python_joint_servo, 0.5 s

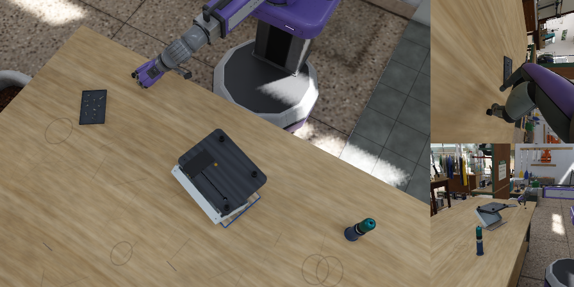R joints 14 87 33 -35 -53 0, 623 -245 79, -18 -55 -82, 97 -24 -5, 14, tips 15 25 122, 15 70 123, 7 36 87, -9 31 78, -18 33 70. Torso joints 545. Base. Camera 1144 405 1300, -33 -22 -92, -52 85 -2
arm.servo_j([0.238, 1.516, 0.033, -0.618, -0.921, 0.007])
arm.gripper.move(0.014)
arm.move_thumb(0.015, 0.025, 0.122)
arm.move_index(0.015, 0.070, 0.123)
arm.move_middle(0.007, 0.036, 0.087)
arm.move_ring(-0.009, 0.031, 0.078)
arm.move_little(-0.018, 0.033, 0.070)
torso.move(0.545)
base.move(0.000, 0.000, 0.000)

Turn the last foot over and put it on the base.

arm.servo_j([0.306, 1.370, 0.046, -1.023, -0.833, 0.230])
arm.move_thumb(0.015, 0.024, 0.122)
arm.move_index(0.015, 0.071, 0.123)
arm.move_middle(0.007, 0.036, 0.086)
